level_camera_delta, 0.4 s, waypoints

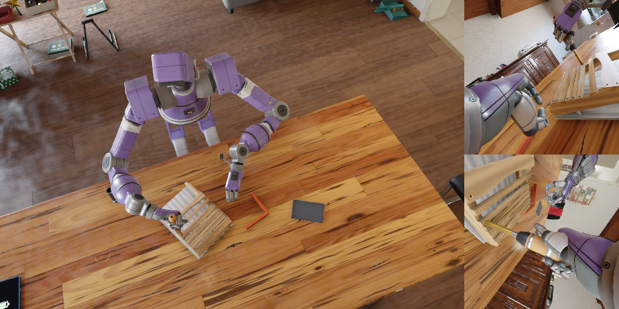R -313 1436 531, 45 37 -81, 86 6 51, 0, tips 66 96 78, 21 32 75, 5 28 62, -11 28 52. L -116 1532 728, -8 89 -45, 16 45 88, 2, tips 18 -34 106, 18 -60 108, 7 -43 74, -10 -40 66. Base. Camera 2397, -6 84 53, 100 7 0

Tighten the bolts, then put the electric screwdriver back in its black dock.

R500499500500500500500t498500502i500500495m501502497r500502498 L500500500500500500499t500500500i500500500m500500500r500500500 B500500500
